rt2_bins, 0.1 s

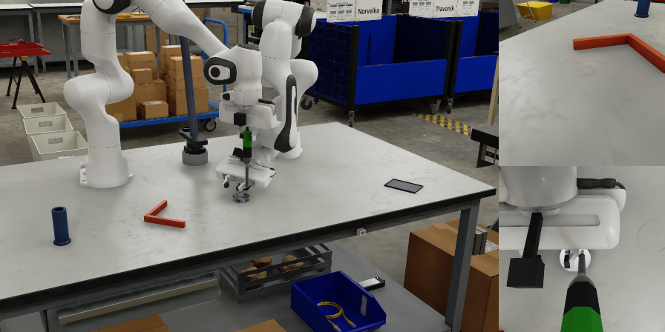R 421 18 221, 0 0 -100, 87 49 0, 27. L 384 -15 39, 47 -82 -34, -87 -50 -1, 40. Camera 1992 -768 749, -84 42 -34, 45 89 1

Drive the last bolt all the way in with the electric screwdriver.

0 128 128 128 128 128 128 254 128 128 128 128 128 128 128
